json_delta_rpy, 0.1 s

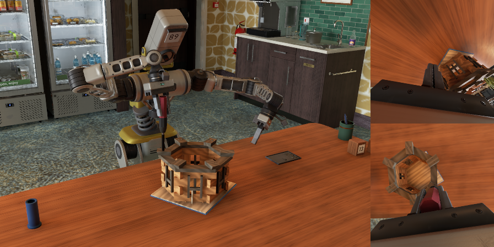R 407 -167 343, 30 4 -95, 14 -99 0, 30. L 439 278 142, 4 -52 -85, 55 -70 45, 2. Base. Camera 1688 -857 827, -80 49 -34, 52 85 1

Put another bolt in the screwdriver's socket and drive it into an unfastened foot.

{"right": {"position": {"x": -0.2, "y": 0.1, "z": -0.5}, "grip": 0.00}, "left": {"position": {"x": 0.0, "y": -5.6, "z": 2.7}, "rotation": {"roll": -1.1, "pitch": 3.2, "yaw": 5.0}, "grip": 0.00}}
